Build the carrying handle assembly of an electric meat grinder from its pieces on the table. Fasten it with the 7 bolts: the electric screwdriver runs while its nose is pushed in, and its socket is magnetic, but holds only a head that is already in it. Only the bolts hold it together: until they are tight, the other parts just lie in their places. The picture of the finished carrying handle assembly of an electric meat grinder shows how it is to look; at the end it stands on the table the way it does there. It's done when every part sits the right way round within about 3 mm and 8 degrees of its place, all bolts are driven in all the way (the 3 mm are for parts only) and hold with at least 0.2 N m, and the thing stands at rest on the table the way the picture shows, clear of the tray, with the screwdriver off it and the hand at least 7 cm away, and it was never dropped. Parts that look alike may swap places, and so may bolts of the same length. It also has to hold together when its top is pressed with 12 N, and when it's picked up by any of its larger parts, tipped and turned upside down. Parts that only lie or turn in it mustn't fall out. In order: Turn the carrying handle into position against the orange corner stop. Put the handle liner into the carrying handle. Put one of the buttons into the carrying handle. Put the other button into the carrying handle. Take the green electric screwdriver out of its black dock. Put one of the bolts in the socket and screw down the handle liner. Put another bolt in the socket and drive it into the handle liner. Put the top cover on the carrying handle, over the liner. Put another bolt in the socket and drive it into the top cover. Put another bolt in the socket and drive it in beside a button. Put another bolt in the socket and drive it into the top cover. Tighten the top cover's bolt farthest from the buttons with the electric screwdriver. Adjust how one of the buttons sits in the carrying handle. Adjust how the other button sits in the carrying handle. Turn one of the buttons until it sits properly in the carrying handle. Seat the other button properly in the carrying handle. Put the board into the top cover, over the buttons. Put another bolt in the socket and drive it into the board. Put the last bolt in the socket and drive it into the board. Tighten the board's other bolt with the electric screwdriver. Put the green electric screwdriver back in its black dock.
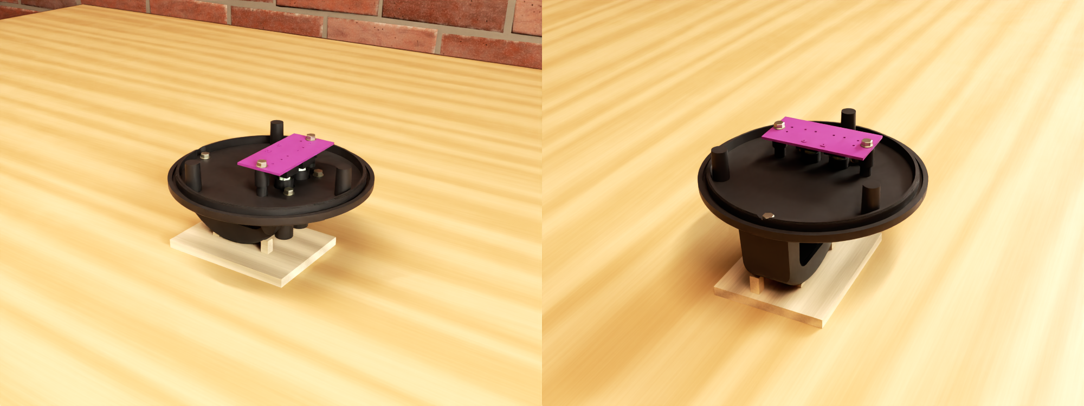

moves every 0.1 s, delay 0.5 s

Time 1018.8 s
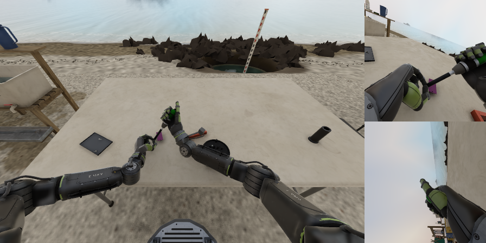C545 R477594367433428517501523597000t567595579i522547583m505538574r489537573l472543574e565608290 L464636352556552564568515428000t519459606i519447608m506455563r490457556l478458551e390594272 E500545

R501497500
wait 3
R501497499
hold
hold
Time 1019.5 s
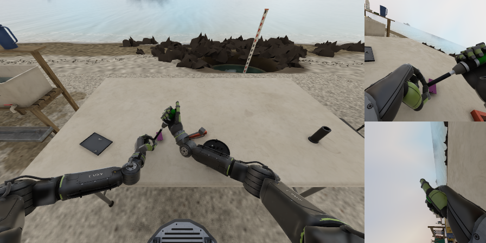C545 R478594368433428517501523597000t566595579i522547583m505538574r489537573l472543574e565608290 L464636352556552564568515429000t519459606i519447607m506455563r490457556l478458551e390594272 E500545

R502497500
R504495501
R505492501
R506491502
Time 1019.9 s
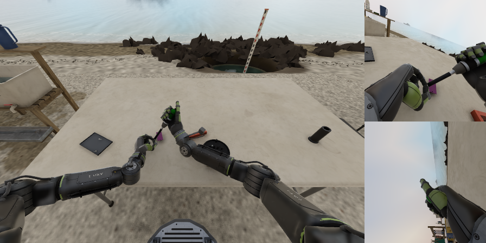C545 R478594368433428517501523597000t566595579i522547583m505538574r489537573l472543574e565608290 L464636352556552564568515429000t520460606i519447607m506455563r490457556l478458551e390594272 E500545

R505492501
Lt498495498i500504499
hold
Lt498495497
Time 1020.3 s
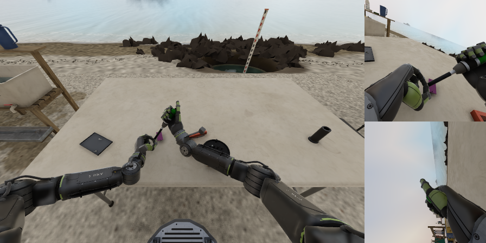C545 R478593368433428518501523597000t566595579i522547583m505538574r489537573l472543574e566608290 L464636352556552564568514428000t520460606i519447607m506455563r490457556l478458551e390594272 E500545

Lt499494497i501505498
hold
hold
Li501505497
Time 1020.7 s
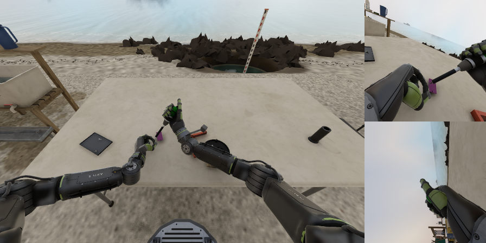C545 R480591369433428517501522597000t566595579i522547583m505538574r489537573l472543574e567608291 L464636352556552564568514429000t520458606i519449607m506455563r490457556l478458551e390594272 E500545

Lt499493496
hold
R501499499
hold
R501499499 L501499499i501506497
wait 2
Lt499494496
Li501505497
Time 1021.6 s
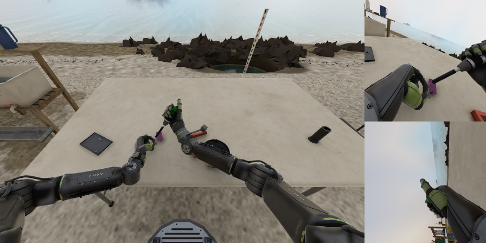C545 R480591369433428517501522597000t566595579i522547583m505538574r489537573l472543574e567608291 L464636352556552564568514429000t520458607i519449607m506455563r490457556l478458551e390594272 E500545

hold
hold
hold
hold
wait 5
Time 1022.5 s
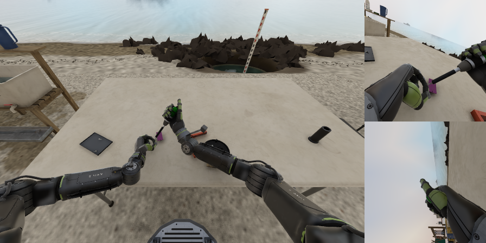C545 R480591369433428517501522597000t566595579i522547583m505538574r489537573l472543574e567608291 L464636352556552564568514429000t520458607i519449608m506455563r490457556l478458551e390594272 E500545

hold
hold
hold
hold
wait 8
